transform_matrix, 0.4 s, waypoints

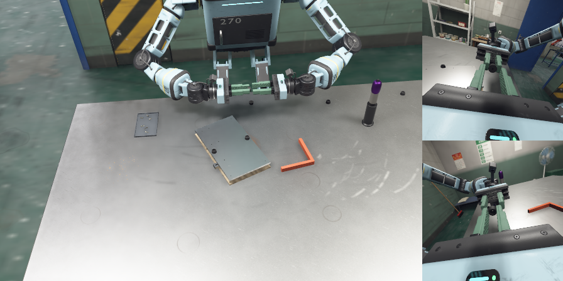R 470 -9 163, 0 100 0, 100 0 0, 18. L 471 26 163, 0 -100 0, -100 0 0, 32. Base. Camera 1868 -92 1287, -70 -4 -71, 2 100 -8
right matrix: 0.003 1.000 0.002 0.470 0.004 -0.002 1.000 -0.009 1.000 -0.003 -0.004 0.163; gripper: 0.018
left matrix: 0.001 -1.000 0.000 0.471 -0.004 0.000 -1.000 0.026 1.000 0.001 -0.004 0.163; gripper: 0.032
base: 0.000 0.000 0.000

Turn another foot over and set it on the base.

right matrix: 0.029 1.000 -0.002 0.480 0.272 -0.006 0.962 -0.043 0.962 -0.028 -0.272 0.130; gripper: 0.016
left matrix: 0.046 -0.999 0.002 0.475 -0.434 -0.021 -0.901 0.122 0.900 0.041 -0.435 0.148
